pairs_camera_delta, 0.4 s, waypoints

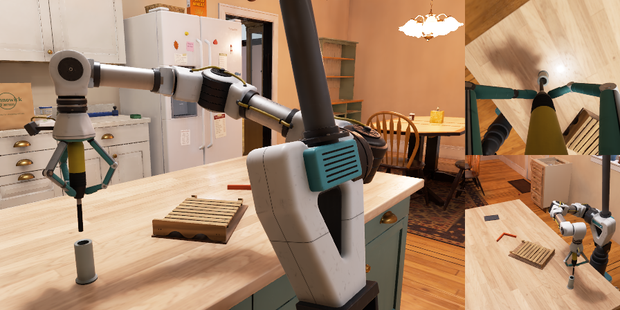R -341 109 799, -1 98 17, 25 -17 95, 22, tips 0 -17 165, 15 9 166, -16 9 165. Base. Camera 446, -1 -98 -20

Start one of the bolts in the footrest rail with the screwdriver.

position x=-3 y=+1 z=-3 rotation rx=+0.2 ry=+0.0 rz=-0.2 grip=-15 thumb thumb_x=+0 thumb_y=+19 thumb_z=-10 index index_x=-24 index_y=-16 index_z=-19 middle middle_x=+25 middle_y=-17 middle_z=-19 | base forward=+0 left=-15 turn_left=+0.0
